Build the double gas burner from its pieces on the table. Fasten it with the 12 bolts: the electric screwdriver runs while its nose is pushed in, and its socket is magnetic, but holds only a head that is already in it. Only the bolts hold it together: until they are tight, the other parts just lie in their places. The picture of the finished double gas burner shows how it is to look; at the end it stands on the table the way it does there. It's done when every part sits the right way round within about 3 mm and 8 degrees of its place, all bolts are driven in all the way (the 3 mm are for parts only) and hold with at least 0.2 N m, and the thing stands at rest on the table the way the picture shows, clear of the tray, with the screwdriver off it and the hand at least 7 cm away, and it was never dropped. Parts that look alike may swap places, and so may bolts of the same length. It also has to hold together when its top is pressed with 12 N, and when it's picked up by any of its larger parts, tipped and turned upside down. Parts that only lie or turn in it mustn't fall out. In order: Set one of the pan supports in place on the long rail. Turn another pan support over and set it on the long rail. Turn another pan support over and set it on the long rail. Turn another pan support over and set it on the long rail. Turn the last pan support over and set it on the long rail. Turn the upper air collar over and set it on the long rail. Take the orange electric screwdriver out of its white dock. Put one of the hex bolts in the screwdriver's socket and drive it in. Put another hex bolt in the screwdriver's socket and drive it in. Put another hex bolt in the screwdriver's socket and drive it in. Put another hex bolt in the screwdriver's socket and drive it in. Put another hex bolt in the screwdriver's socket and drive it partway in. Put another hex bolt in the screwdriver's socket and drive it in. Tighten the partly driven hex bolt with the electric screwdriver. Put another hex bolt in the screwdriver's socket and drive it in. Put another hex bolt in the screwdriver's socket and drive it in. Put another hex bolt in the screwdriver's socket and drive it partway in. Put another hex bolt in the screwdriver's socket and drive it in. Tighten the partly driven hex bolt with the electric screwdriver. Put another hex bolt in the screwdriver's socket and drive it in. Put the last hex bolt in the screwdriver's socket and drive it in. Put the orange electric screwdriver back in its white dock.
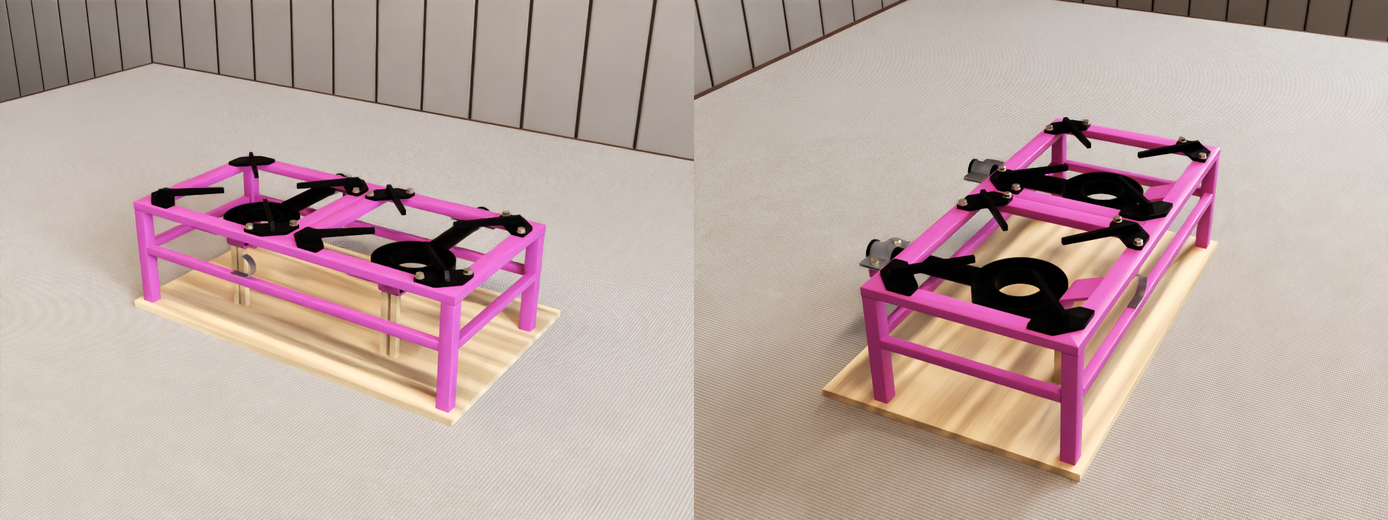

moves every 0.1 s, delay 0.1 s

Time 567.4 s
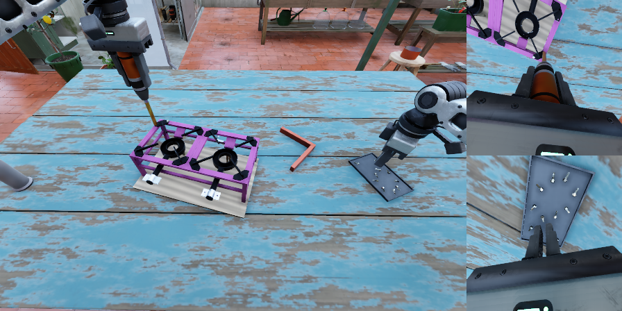C550 R608609335501600500432501427008e618555264 L444559356500600501401500511034e407523297 E500550

hold
L500505500
hold
hold
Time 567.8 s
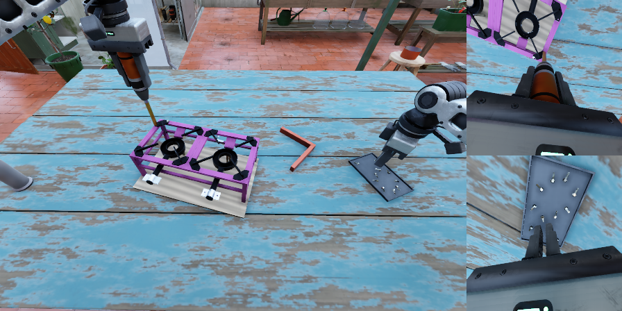C550 R608609335501600500432501427008e618555264 L444559356500600501401500511034e407524297 E500550

hold
hold
hold
hold
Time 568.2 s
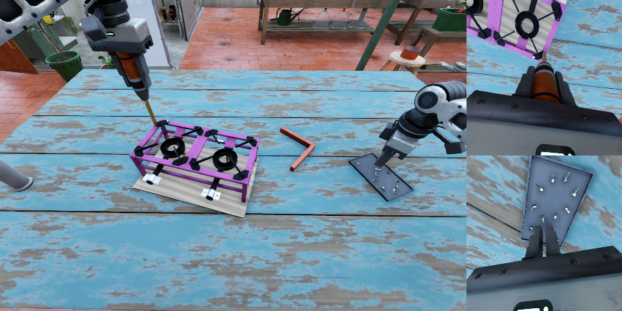C550 R608609335501600500432501427008e618555264 L444559356500600501401500511034e407524297 E500550

hold
hold
hold
hold
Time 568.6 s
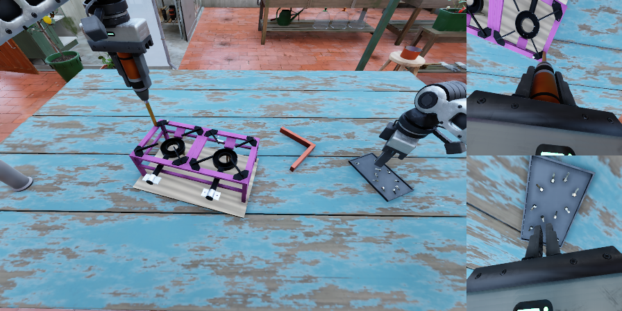C550 R608609335501600500432501427008e618555264 L444559356500600501401500510034e406524297 E500550

hold
hold
hold
hold
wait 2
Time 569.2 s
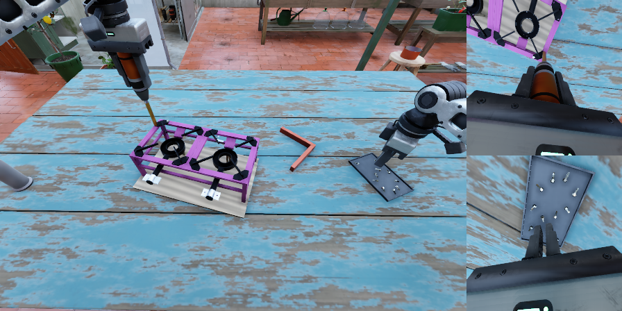C550 R608609335501600500432501427008e618555264 L444559356500600501401500511034e407524297 E500550

hold
hold
hold
hold
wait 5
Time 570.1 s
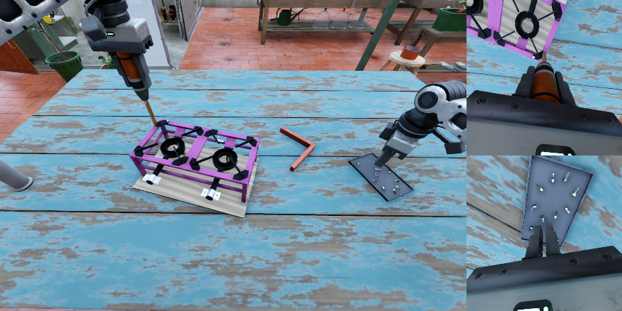C550 R608609335501600500432501427008e618555264 L444559356500600501401500511034e407524297 E500550

hold
hold
hold
hold
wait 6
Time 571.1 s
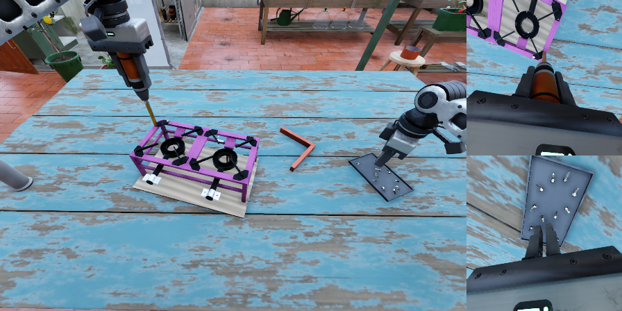C550 R608609335501600500432501427008e618555264 L444559356500600501401500511034e407524297 E500550

hold
hold
hold
hold
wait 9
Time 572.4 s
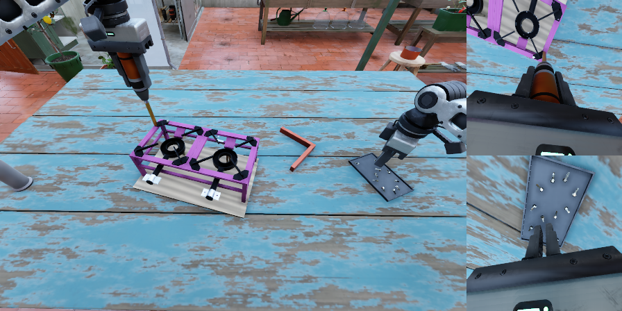C550 R608609335501600500432501427008e618555264 L444559356500600501401500511034e407524297 E500550

hold
hold
hold
hold
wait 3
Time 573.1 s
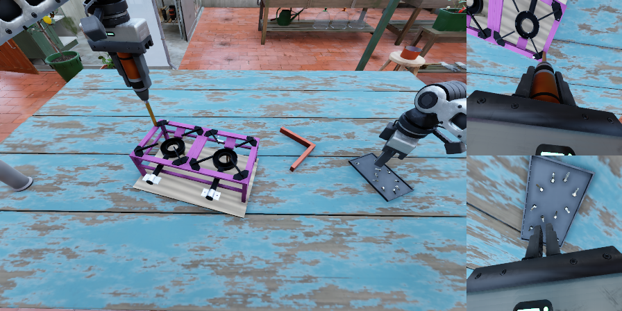C550 R608609335501600500432501427008e618555264 L444559356500600501401500511034e407524297 E500550

hold
hold
hold
hold
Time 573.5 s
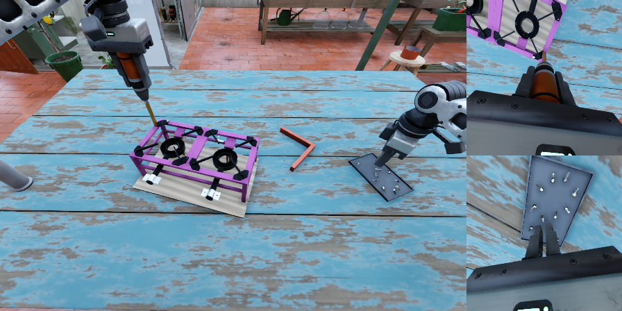C550 R608609335501600500432501427008e618555264 L444559356500600501401500511034e407524297 E500550

hold
hold
hold
hold
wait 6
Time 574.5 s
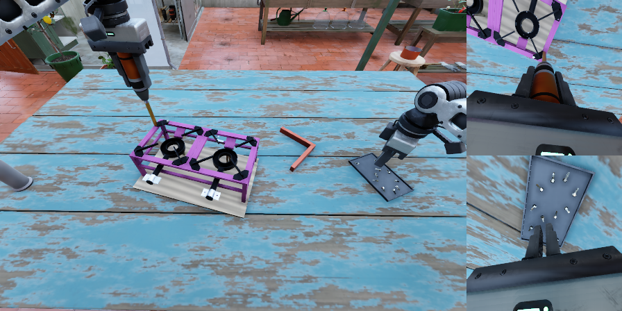C550 R608609335501600500432501427008e618555264 L444559356500600501401500511034e407524297 E500550

hold
hold
hold
hold
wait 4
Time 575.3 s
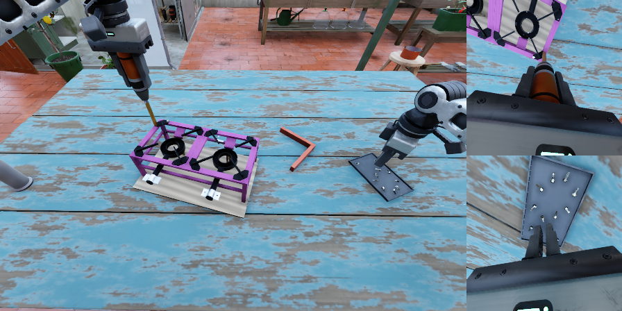C550 R608609335501600500432501427008e618555264 L444559356500600501401500511034e407524297 E500550

hold
hold
hold
hold
